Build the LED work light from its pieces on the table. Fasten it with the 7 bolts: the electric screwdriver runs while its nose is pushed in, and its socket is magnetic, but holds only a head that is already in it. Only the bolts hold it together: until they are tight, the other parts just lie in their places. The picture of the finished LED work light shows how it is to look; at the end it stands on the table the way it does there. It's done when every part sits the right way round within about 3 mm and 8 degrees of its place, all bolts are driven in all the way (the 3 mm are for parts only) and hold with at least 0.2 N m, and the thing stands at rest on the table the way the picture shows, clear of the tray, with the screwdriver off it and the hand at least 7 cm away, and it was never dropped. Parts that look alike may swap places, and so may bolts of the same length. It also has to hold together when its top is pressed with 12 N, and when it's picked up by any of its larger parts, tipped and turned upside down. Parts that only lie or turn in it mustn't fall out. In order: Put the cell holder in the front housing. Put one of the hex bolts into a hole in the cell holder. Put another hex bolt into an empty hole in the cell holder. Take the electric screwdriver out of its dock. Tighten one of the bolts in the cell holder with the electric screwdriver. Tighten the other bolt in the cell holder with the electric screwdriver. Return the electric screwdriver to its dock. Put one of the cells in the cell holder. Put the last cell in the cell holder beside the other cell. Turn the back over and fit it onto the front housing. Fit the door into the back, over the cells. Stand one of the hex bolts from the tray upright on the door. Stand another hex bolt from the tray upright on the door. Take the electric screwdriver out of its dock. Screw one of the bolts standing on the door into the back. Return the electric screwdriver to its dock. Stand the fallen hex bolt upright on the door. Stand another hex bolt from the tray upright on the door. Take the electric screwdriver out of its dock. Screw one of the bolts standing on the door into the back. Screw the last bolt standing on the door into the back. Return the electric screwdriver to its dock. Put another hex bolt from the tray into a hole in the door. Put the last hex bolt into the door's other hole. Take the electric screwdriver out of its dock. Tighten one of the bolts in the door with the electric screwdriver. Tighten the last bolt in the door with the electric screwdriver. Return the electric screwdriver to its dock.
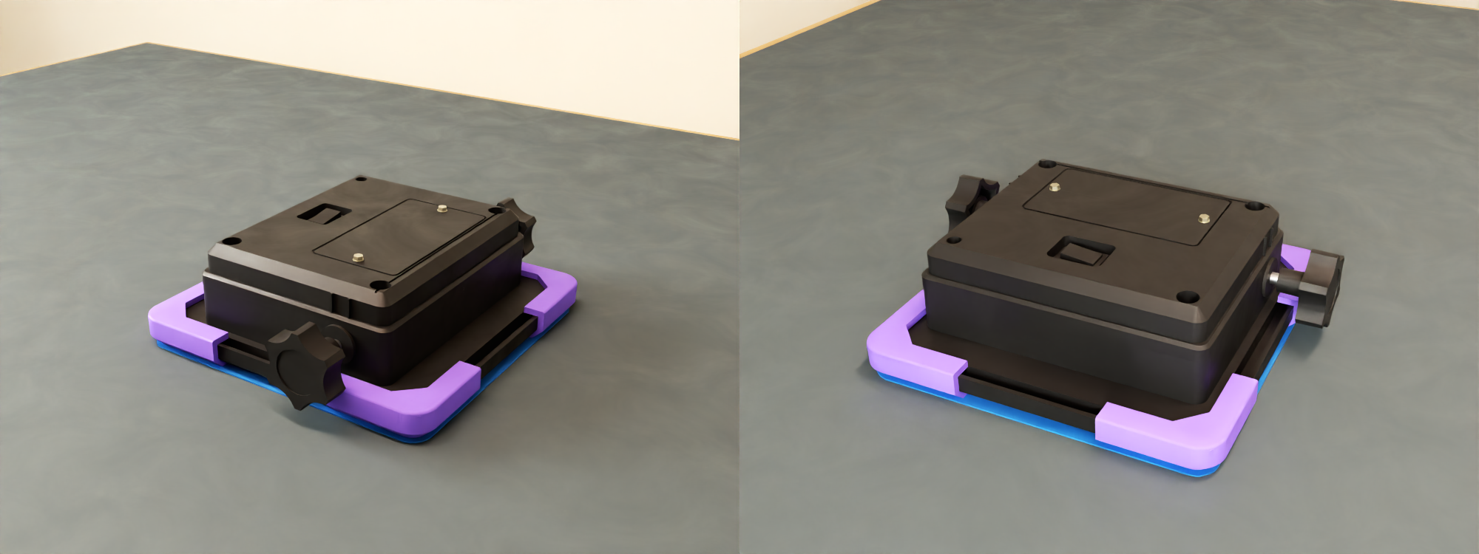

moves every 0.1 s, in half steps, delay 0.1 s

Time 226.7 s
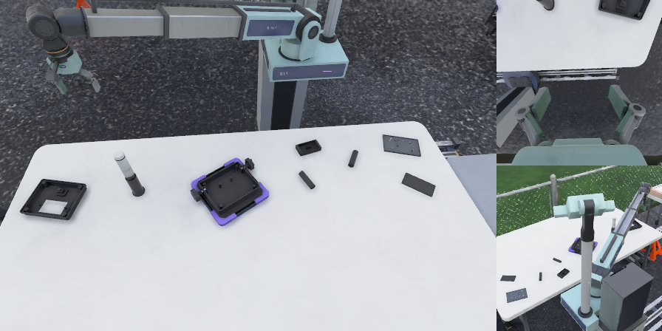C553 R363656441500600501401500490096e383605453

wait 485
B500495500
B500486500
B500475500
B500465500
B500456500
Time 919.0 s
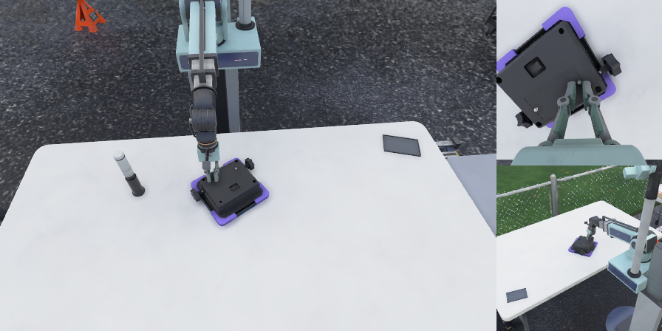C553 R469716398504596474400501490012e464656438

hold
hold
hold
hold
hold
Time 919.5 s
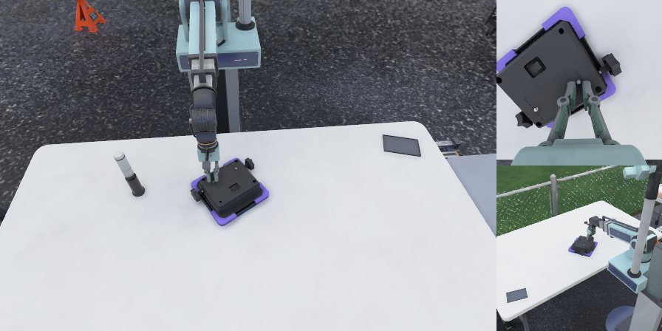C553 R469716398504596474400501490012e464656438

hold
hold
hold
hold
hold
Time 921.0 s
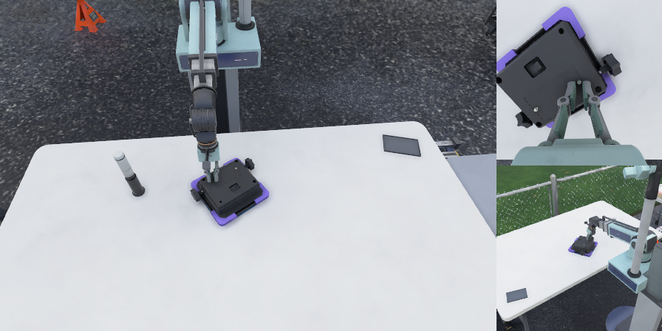C553 R469716398504596474400501490012e464656438

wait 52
R500496500
R498476501497500499500
R496450500496500500500
R482420500491504500500
R465398497489506501506
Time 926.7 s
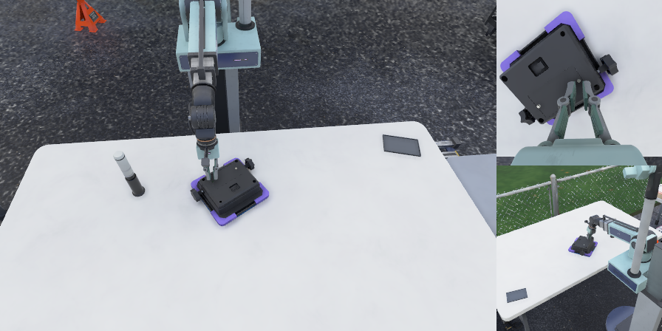C553 R468709398504596472400501491012e464651439

R441390497491512500500
R420392496494514501518
R401404496500518500500
R387416496504522500510
R376430495509524500500
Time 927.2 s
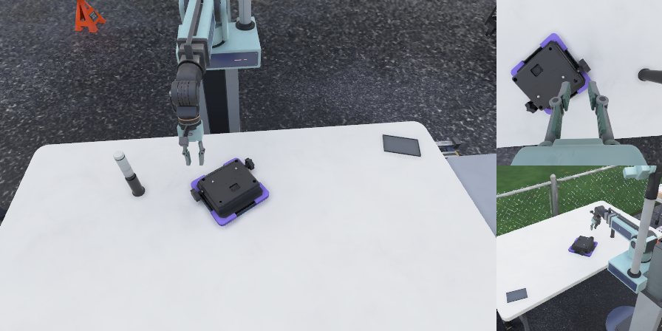C553 R452688397501595468400501501046e452635441

R369440496512524501510
R365450496516524501500
R364458494518526500500
R362468495521526499500
R361474496523526498500
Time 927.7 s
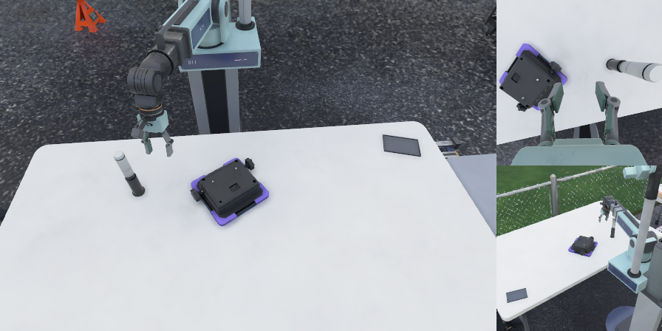C553 R424678396496598479402500519056e431624433

R363484496524524495500
R368494497526522494500
R388508498526520494500
R413520499522514496500
R446520499516510497500
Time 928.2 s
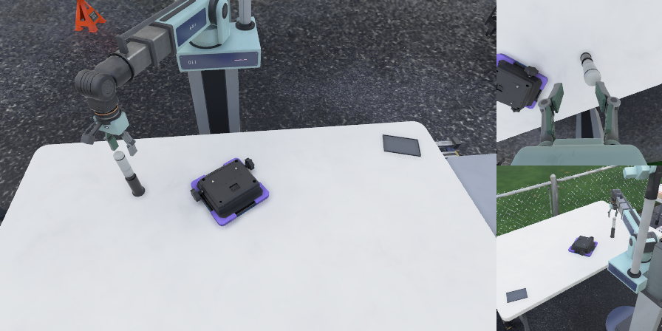C553 R399677396499600497406500533056e408622422

hold
hold
hold
hold
hold
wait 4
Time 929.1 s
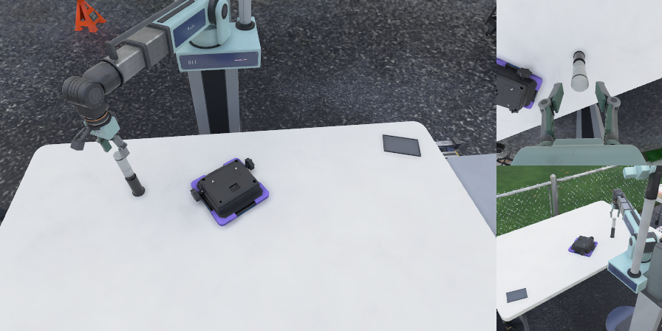C553 R396679396500600501407499536056e405624419

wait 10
R500506500
R501524502
R501542502499500498500
R501554502
R499556503497500499500
R499552503
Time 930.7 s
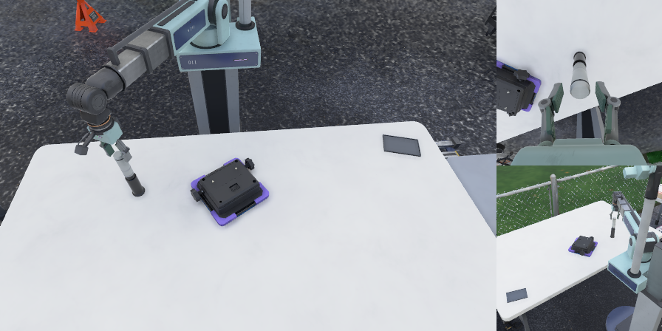C553 R396686396500600500407500536056e405630420

R500542500
R500526500
hold
hold
R500500500500500500460
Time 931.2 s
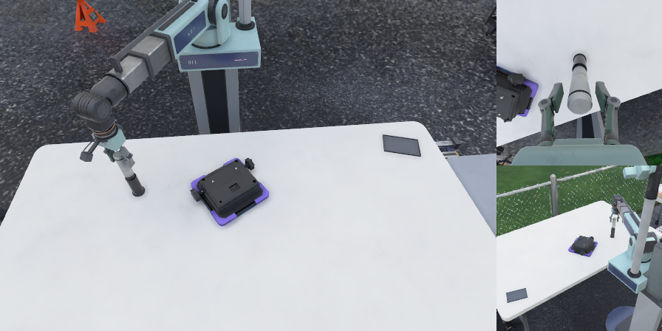C553 R396692396500600500407500536056e405635420

R500500500500500500460
R500500500500500500460
hold
R500500500500500500490
R500502500500500500490
R500502500500500500490
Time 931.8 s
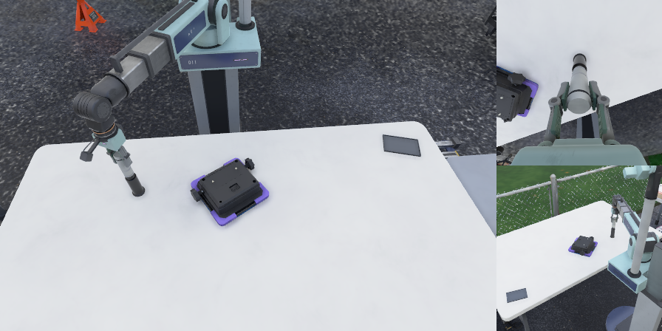C553 R396692396500600499407500536034e405635420

R500502500500500500490
hold
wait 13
R500490500
R500468500
R500434500
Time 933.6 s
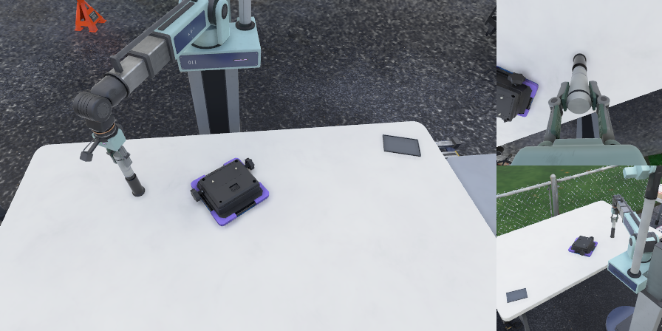C553 R396689396500600500407500536034e405634420

R497400499
R497380499
R499368498
R513372500498496501500
R535382503495490503500
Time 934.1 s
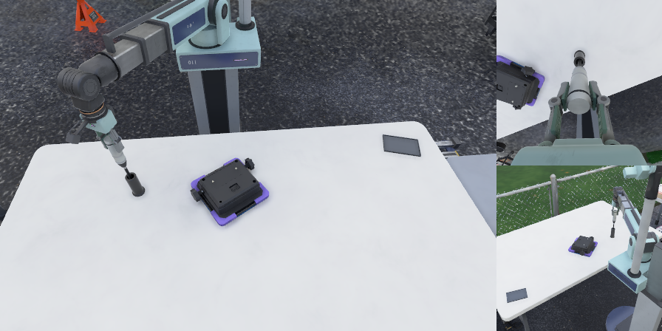C553 R396667396500600499406500535034e405614420

R564406509493482503500
R595434514493474503500
R618460519493468503500
R629476520494464501500
R632486521494462501500
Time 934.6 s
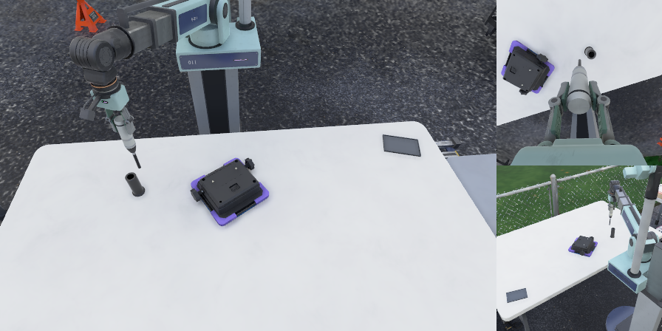C553 R418653399498600494401499515034e422603426

R634492520496462500500
R636496520496462502500
R636498521498460501500
R636500521498460501500
R636502521500460500500
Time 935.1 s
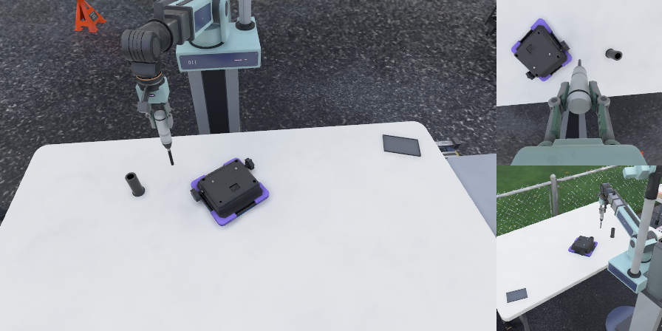C553 R443653403499600492401498490034e445603432

R636506521500458500500
R635512522503458501500
R635518522503458501500
R632522521504458500500
R625528520507462501500
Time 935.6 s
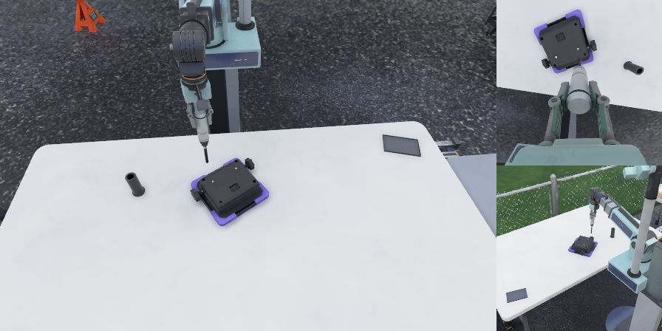C553 R471656407500600493408497461034e468606435

R613532519507464501500
R589538515510472502500
R562542510509480500500
R534534506507488501500
R515522504
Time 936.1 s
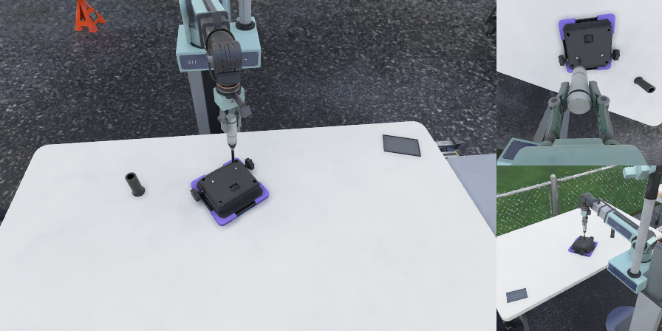C553 R489664410500600499417499444034e483612434

hold
hold
R500498500
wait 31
R500504500
R498522501502498499500
R498540501501496497500
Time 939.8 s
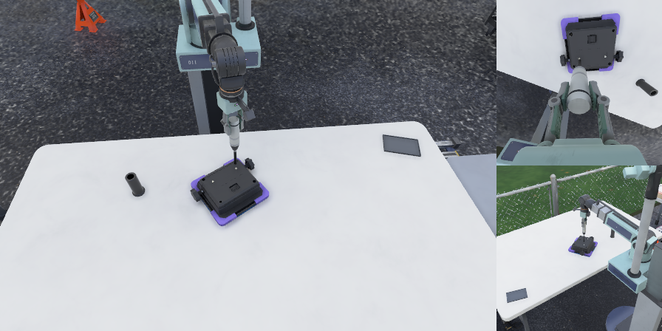C553 R489666410500600500418499443034e483614434

R496546502501494497500
R498532501
hold
hold
hold
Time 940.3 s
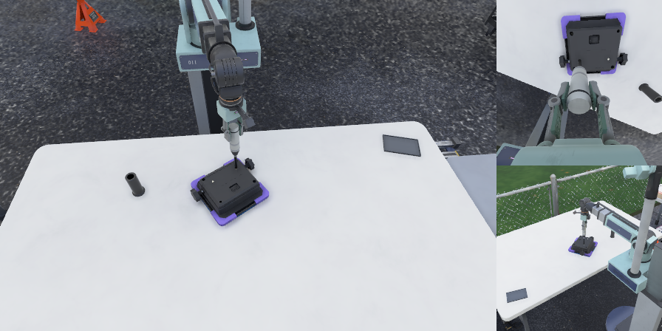C553 R489673410501600500419501441034e482619434

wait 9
R500500500
R500502500
hold
hold
hold
hold
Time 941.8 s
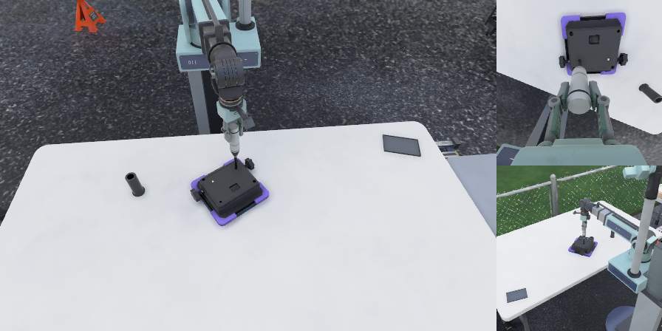C553 R489673410501600500419501441034e482620434

hold
hold
hold
hold
hold
